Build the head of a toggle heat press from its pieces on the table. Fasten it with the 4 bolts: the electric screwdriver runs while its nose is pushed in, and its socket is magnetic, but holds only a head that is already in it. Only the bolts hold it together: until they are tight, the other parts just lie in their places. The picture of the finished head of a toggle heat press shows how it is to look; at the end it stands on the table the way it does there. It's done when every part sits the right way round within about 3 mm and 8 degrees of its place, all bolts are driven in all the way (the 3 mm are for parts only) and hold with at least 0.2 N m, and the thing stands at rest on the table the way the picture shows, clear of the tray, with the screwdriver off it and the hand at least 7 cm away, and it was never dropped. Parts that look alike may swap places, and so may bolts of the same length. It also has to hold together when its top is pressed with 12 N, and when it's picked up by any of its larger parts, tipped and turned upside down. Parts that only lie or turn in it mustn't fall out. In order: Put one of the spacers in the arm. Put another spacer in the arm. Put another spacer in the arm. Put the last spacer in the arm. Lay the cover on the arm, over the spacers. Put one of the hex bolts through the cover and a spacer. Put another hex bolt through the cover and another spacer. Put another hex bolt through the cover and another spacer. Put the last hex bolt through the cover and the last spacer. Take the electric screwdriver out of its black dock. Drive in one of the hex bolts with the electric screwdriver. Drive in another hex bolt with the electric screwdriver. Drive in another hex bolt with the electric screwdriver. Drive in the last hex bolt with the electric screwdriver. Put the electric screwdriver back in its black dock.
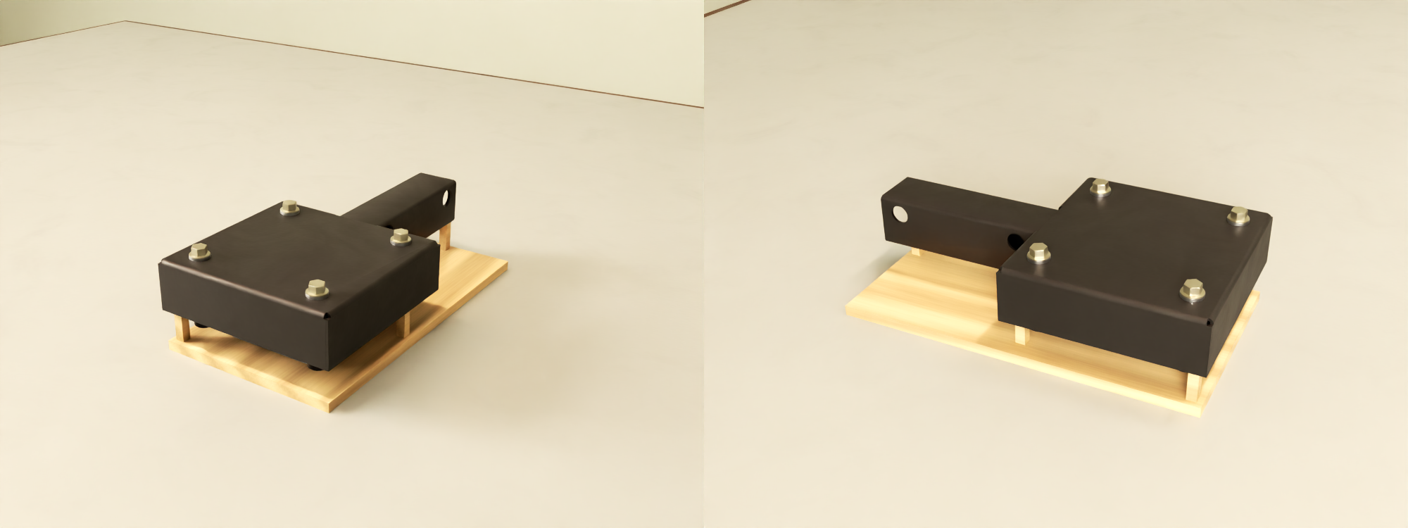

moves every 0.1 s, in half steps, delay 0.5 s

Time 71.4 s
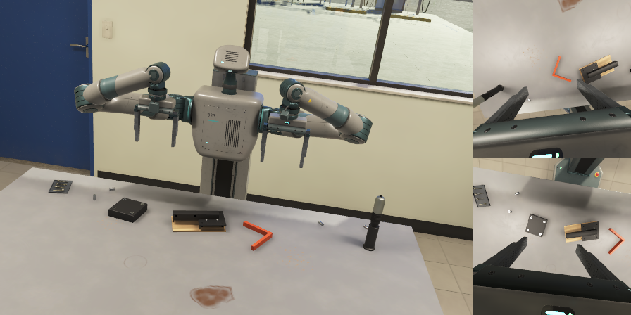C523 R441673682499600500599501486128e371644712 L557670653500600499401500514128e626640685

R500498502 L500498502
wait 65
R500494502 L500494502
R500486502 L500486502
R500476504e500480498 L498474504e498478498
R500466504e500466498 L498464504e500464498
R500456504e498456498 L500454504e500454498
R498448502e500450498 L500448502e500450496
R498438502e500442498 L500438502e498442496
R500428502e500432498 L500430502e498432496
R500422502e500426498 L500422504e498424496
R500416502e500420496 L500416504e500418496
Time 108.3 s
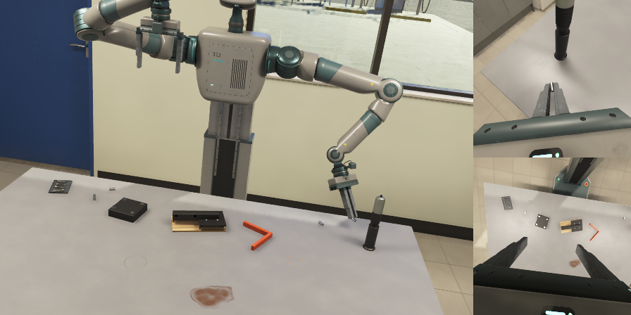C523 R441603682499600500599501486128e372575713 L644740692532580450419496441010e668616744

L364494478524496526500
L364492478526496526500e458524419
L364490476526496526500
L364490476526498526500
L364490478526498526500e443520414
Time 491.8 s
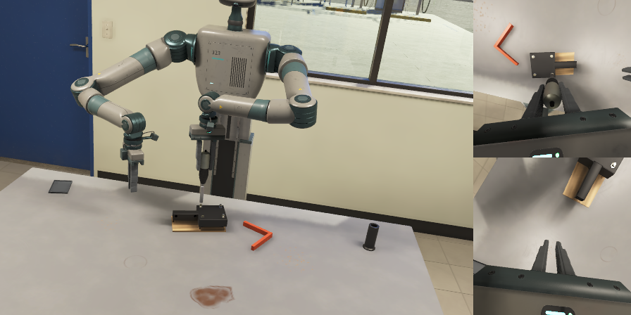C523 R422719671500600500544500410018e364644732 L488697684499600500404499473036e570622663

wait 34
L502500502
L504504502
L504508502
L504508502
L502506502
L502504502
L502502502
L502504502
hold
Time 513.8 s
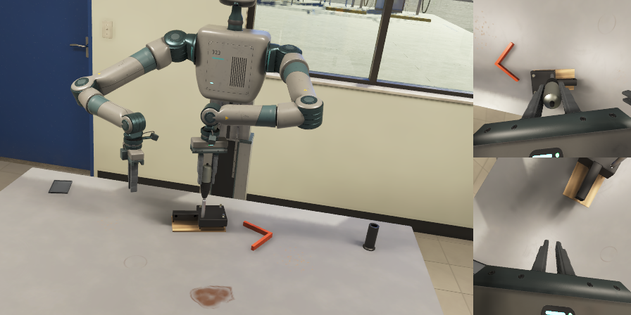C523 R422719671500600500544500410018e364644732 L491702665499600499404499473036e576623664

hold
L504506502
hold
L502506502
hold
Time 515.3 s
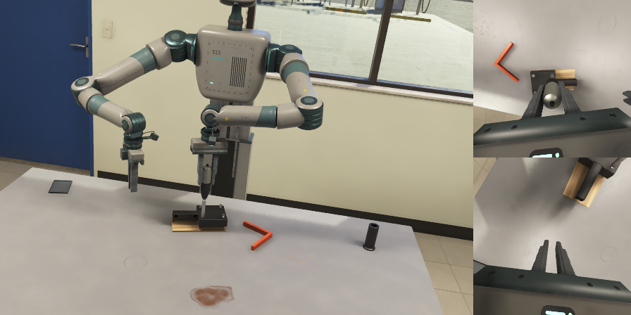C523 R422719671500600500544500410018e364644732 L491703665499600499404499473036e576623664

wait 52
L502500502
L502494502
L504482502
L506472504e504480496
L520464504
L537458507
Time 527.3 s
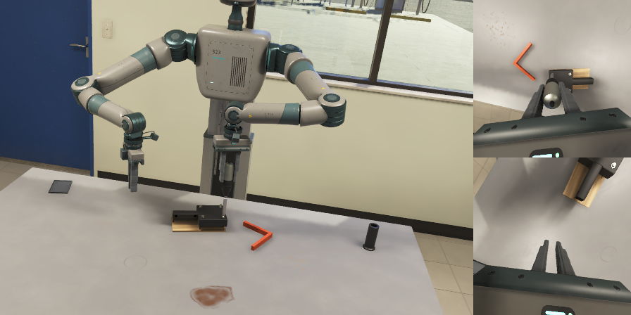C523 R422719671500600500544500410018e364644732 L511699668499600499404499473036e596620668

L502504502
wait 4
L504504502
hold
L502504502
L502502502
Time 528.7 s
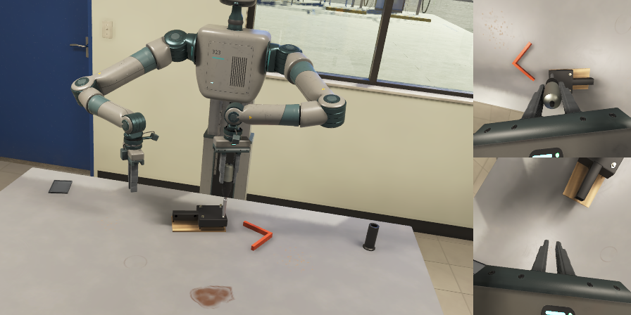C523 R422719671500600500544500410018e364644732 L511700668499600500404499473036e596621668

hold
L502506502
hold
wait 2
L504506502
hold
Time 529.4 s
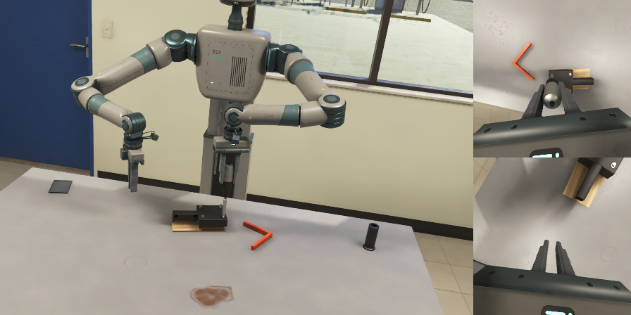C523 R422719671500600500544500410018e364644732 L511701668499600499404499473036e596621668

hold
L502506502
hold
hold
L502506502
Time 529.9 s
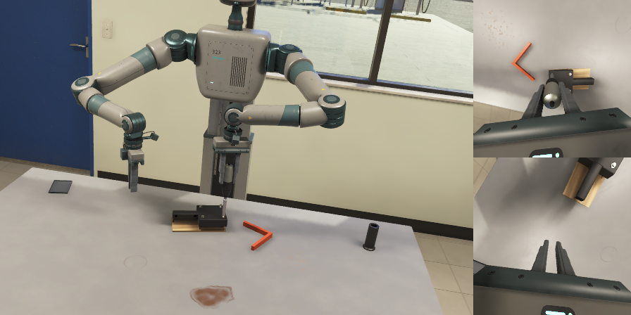C523 R422719671500600500544500410018e364644732 L511701668499600500404499473036e596621668

hold
hold
L502506500
hold
L502506500
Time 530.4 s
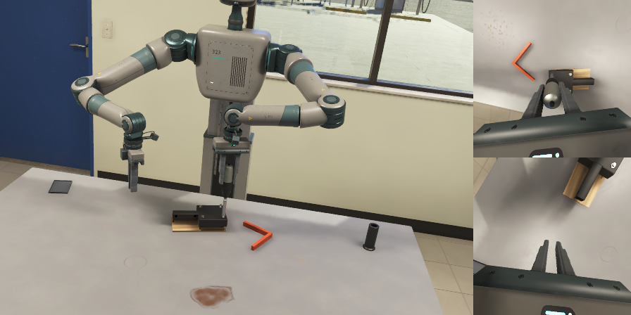C523 R422719671500600500544500410018e364644732 L511701668499600500404499473036e596621668

L502506502
hold
L504508502
hold
hold
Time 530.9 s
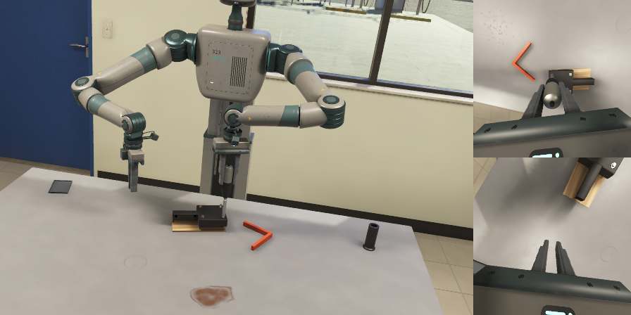C523 R422719671500600500544500410018e364644732 L511702668499600500404499473036e596621668

hold
L502508502
hold
hold
hold
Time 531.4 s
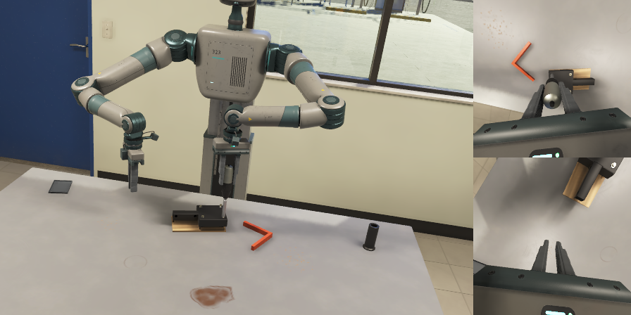C523 R422719671500600500544500410018e364644732 L511702668499600500404499473036e596622668

hold
hold
L502508502
hold
hold
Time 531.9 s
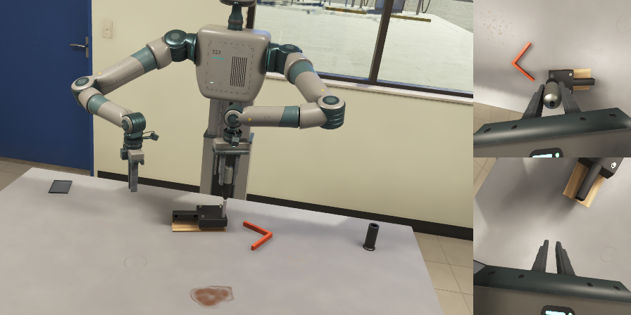C523 R422719671500600500544500410018e364644732 L511702668499600499404499473036e596622668

hold
hold
hold
hold
hold
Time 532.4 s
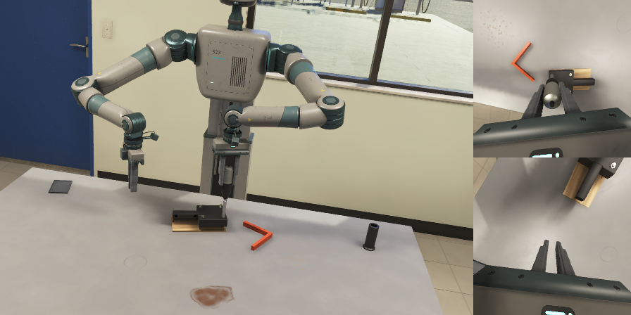C523 R422719671500600500544500410018e364644732 L511703668499600499404499473036e595622668

hold
hold
hold
hold
hold
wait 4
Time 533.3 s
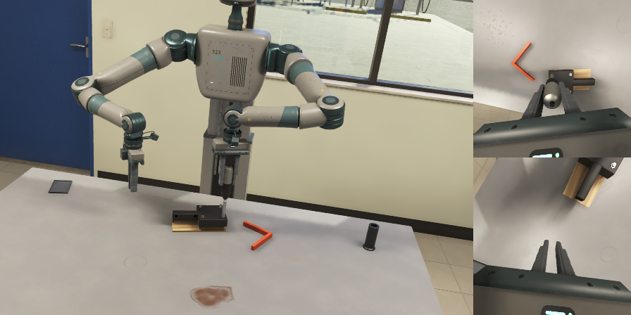C523 R422719671500600500544500410018e364644732 L511703668499600499404499473036e595622668

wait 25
L504504500
L504498500
L504486502
L504474502
L503466512
L500458526e493476492
L494466553
L488480575
L486492585
L488498581
L493502563
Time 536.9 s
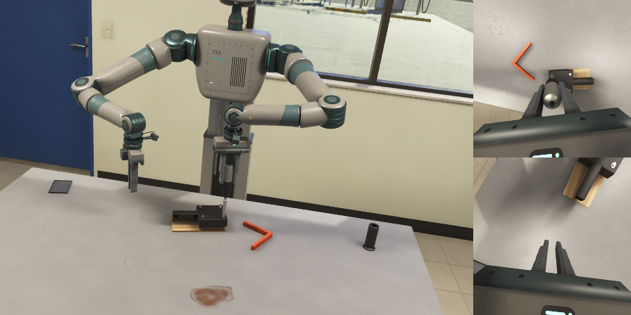C523 R422719670500600500544500410018e364644732 L511700668499600499404499472036e596621668

L495502540
L500502520
hold
hold
hold
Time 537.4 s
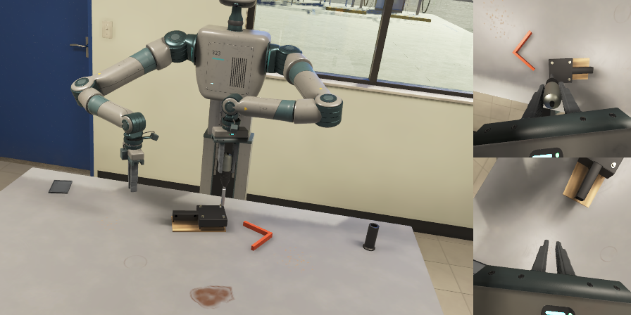C523 R422718671500600500544500410018e364644732 L509696682499600499404499473036e592620666

hold
hold
hold
hold
hold
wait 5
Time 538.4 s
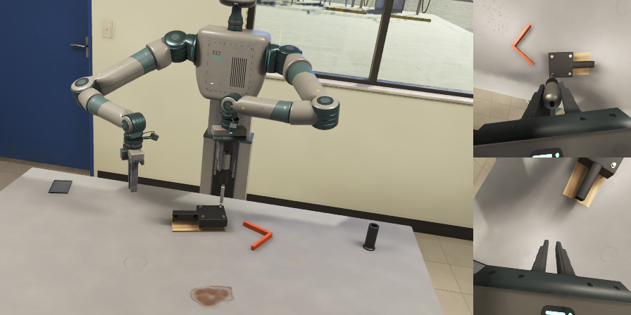C523 R422719671500600500544500410018e364644732 L508697687499600499404499473036e590622666

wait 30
L500502504e500498500
L500506504
L500510504
L500510504
L500506504
L502504502
L502502502
hold
hold
hold
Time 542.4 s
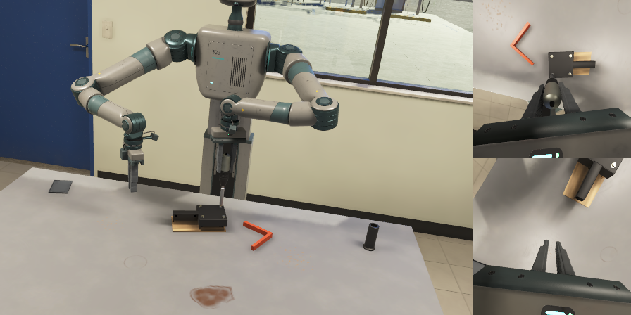C523 R422719671500600500544500410018e364644732 L508699688499600499404499473036e590623667

L502498502
hold
hold
L502498502
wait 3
L502500502
hold
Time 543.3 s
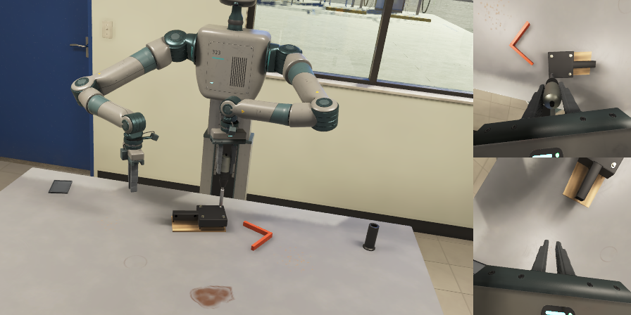C523 R422719671500600500544500410018e364644732 L508700688499600499404499473036e590624667

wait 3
L502502502
hold
hold
L502502502
hold
L502504502
hold
L502504502
L502504502
L502506502
hold
L502506502
hold
hold
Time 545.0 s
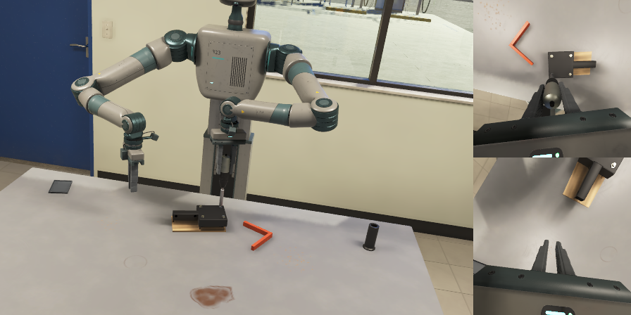C523 R422719671500600500544500410018e364644732 L508701688499600499404499473036e590624667

L502506502
hold
hold
L502506502
hold
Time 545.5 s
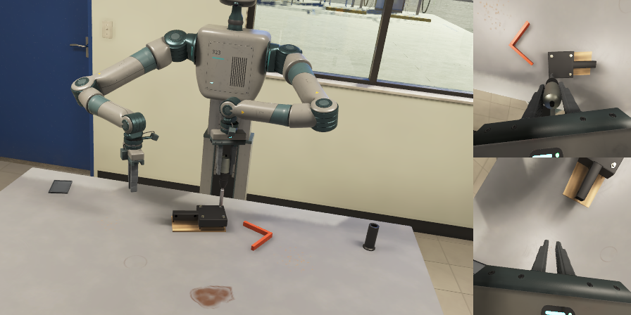C523 R422719671500600500544500410018e364644732 L508701688499600499404499473036e590625667

L502506502
L502506502
L502506502
L502506502
L502506502
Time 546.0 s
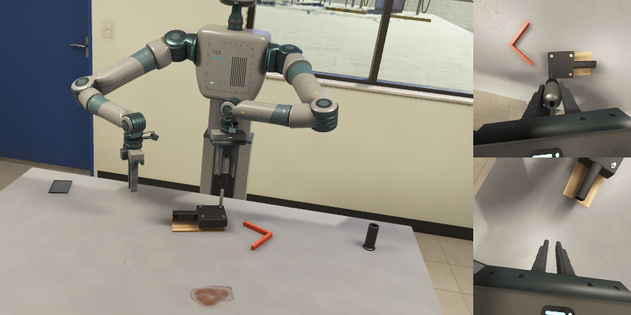C523 R422719671500600500544500410018e364644732 L508701688499600499404499473036e590625667

L502506502
L502508502
hold
hold
L502508502
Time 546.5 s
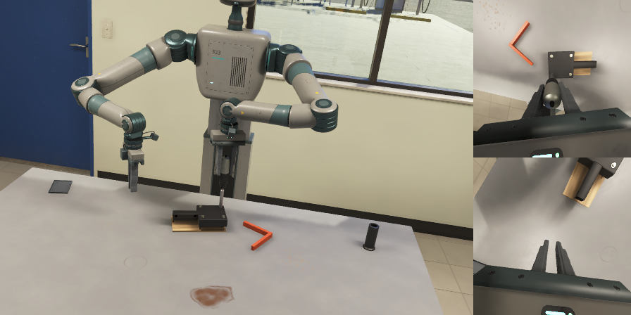C523 R422719671500600500544500410018e364644732 L508702688499600499404499473036e590625667

hold
hold
hold
L502508502
hold
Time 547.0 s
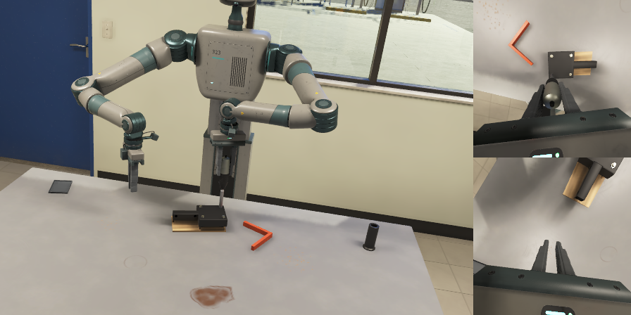C523 R422719671500600500544500410018e364644732 L508702688499600499404499473036e590625667

hold
L502508502
hold
hold
hold
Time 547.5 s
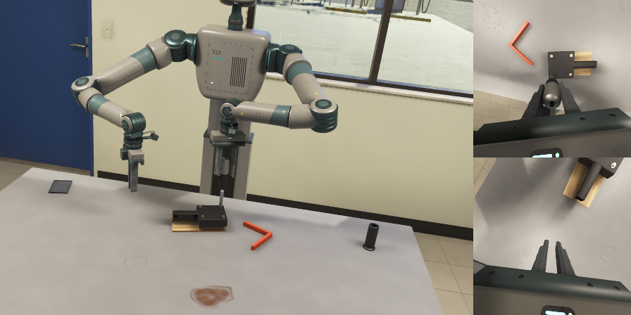C523 R422719671500600500544500410018e364644732 L508702688499600499404499473036e590625667

hold
hold
hold
hold
hold
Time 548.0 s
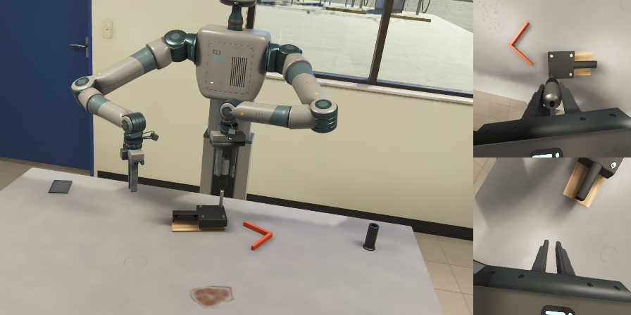C523 R422719671500600500544500410018e364644732 L508703688499600499404499473036e590626667

hold
hold
hold
hold
hold
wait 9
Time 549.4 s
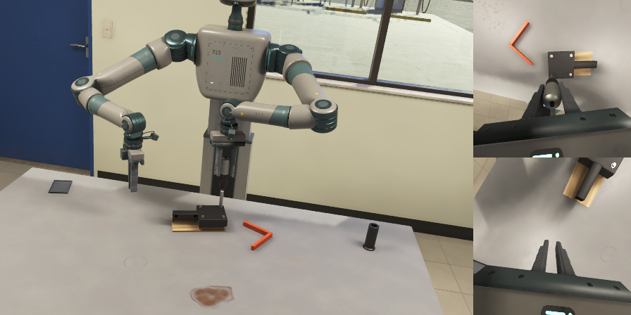C523 R422719671500600500544500410018e364644732 L508703688499600499404499473036e590626667

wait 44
L504500502
L504492502
L510474501
L522458498
L546448493e546458502
L569450489
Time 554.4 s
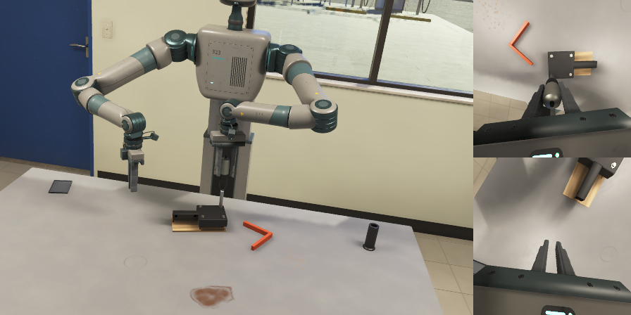C523 R422719671500600500544500410018e364644732 L508703688499600499404499473036e590626667

L597464485
L617478481
L629486478
L631490478e634472568
L631490476
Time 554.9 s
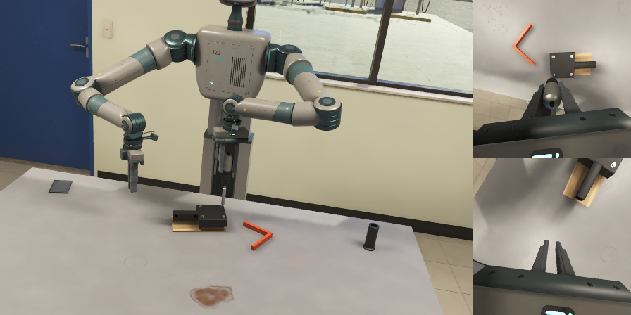C523 R422719670500600500544500410018e364644732 L511697687499600499404499473036e594622667

L629490478
L631490478
L631492478e603472594
L631492476
L630490474
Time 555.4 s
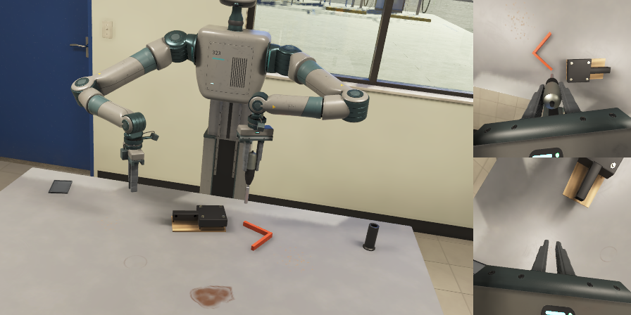C523 R422718671500600500544500410018e364644732 L532693683499600499404499473036e620615678

L631490476
L631490476
L629490478e555480590
L629490478
L629490476
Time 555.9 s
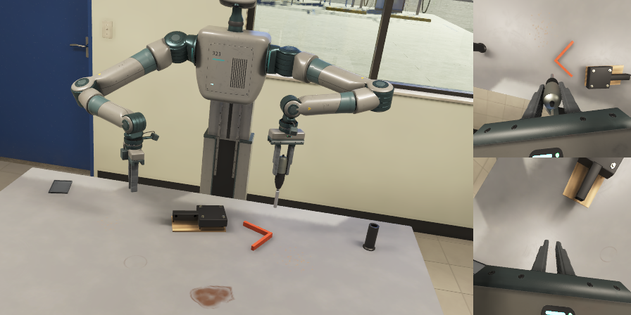C523 R423718671500600500544500410018e364645732 L564691677499600499404499473036e646609698

L629490476
L629490476
L629490476
L629488476e515488545
L631486476
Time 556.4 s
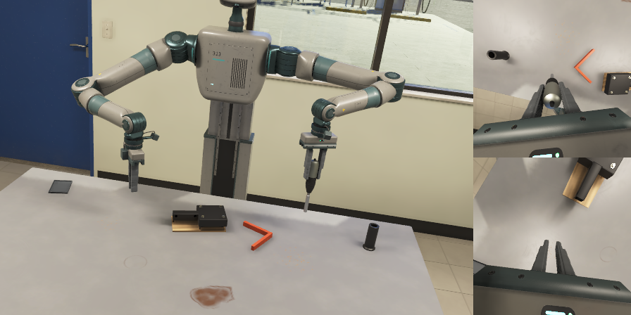C523 R423718671500600500544500410018e364645732 L593690671499600499404499473036e661605720

L629486478
L627490478500500496500
L615490479
L601490480
L575490486
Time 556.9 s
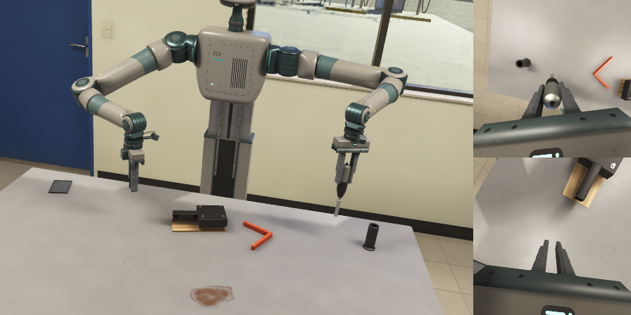C523 R423718671500600500544500410018e364645732 L621689665499600499404499473036e667604736

L550492492
L524492498
hold
hold
hold
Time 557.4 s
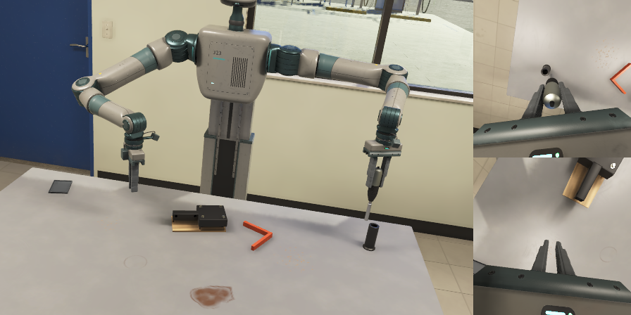C523 R423718671500600500544500410018e364644732 L649687660500600500404500473036e669602741

hold
hold
hold
hold
hold
hold
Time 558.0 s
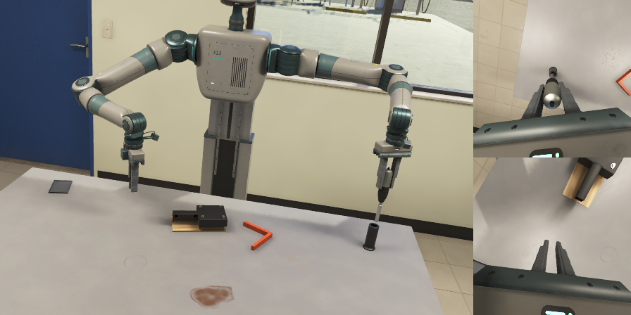C523 R423718671500600500544500410018e364644732 L655687659501600500404501473036e669602741

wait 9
L496498502
L494502502
L494510502
L492520503
L492536503
L494552502
L496566504
L498574504
L498574504
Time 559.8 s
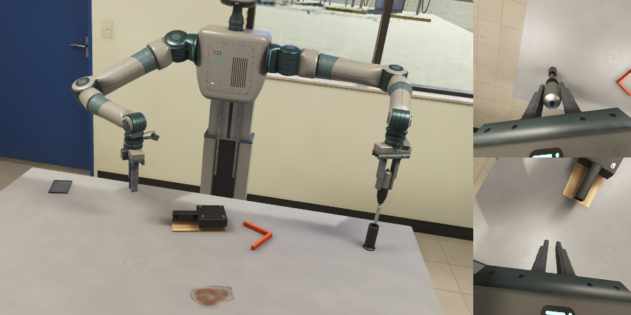C523 R423718671500600500544500410018e364644732 L655689658501600500404501473036e669602741

L498568502
L498556502
L498542504
L498526504
L498514504
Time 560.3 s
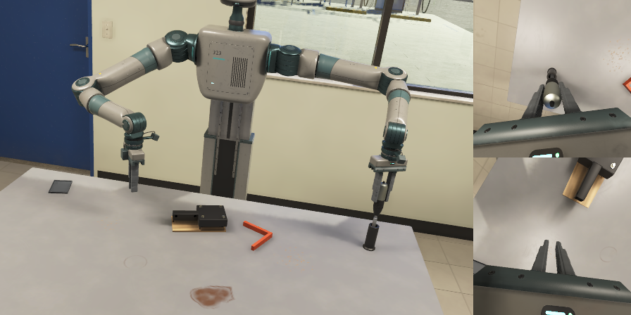C523 R423718671500600500544500410018e364644732 L654703659501600500404501473036e668605738

L498506502e495498488
hold
hold
hold
hold
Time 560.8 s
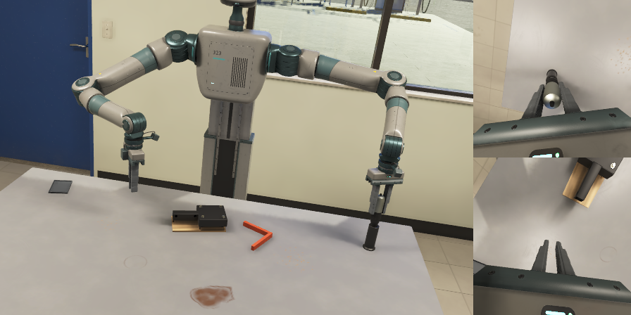C523 R423718671500600500544500410018e364644732 L654714659501600500404501473036e666608734

hold
hold
L496498504500500502527
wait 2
L498498502
L498492502
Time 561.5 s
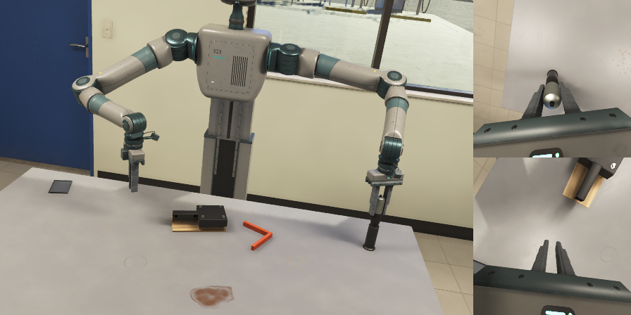C523 R423719671500600500544500410018e364644732 L654715659501600499404501473036e666607733

L498480502
L498458502
L498428502
L498406502
L500396502
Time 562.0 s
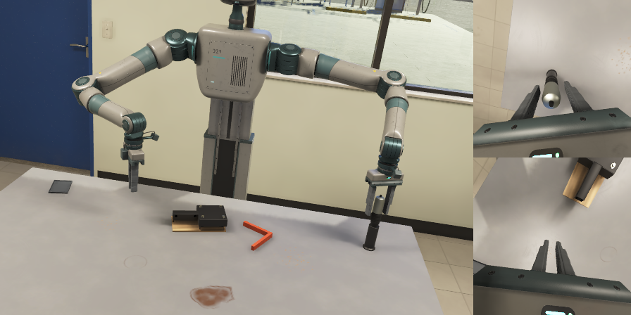C523 R423718671500600500544500410018e364644732 L654715659501600500404500473063e666607733

L500404502
L500426502
L498452502
hold
L498488502
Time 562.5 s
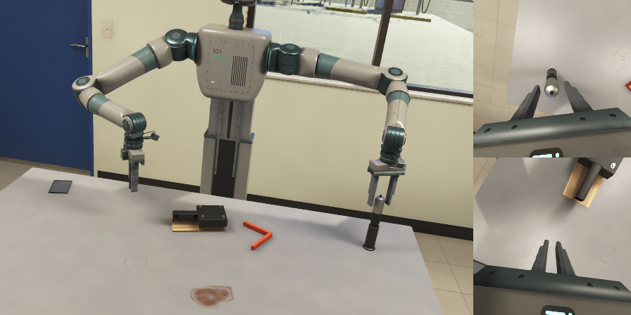C523 R423718671500600500544500410018e364644732 L654703659501600499404501473063e667605737

hold
hold
hold
L498498502
hold
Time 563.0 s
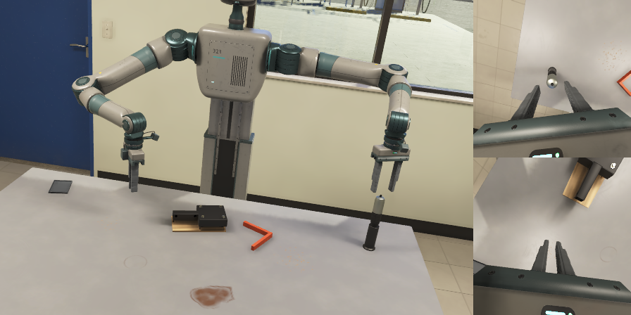C523 R423718671500600500544500410018e364644732 L654691659501600499404500473063e668602740

hold
hold
hold
hold
hold
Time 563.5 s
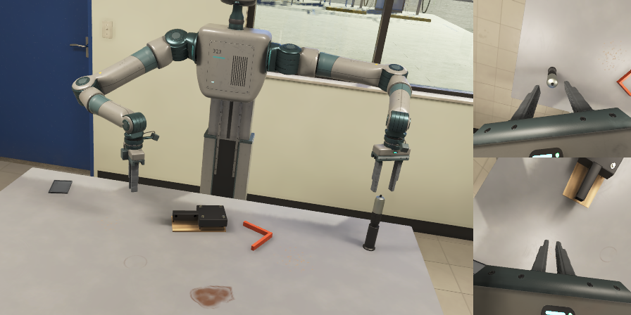C523 R423718671500600500544500410018e364644732 L654690659501600500404500473063e668602741

hold
hold
hold
hold
hold
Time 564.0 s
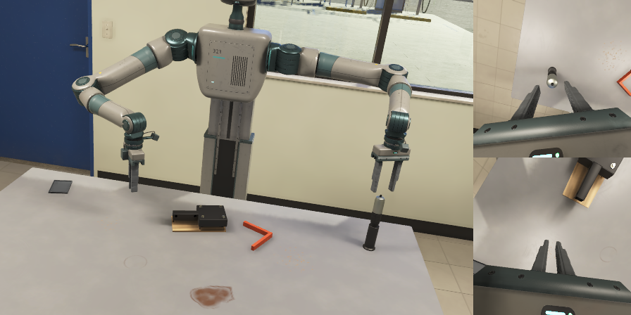C523 R423718671500600500544500410018e364644732 L654690659501600500404501473063e668602740

done
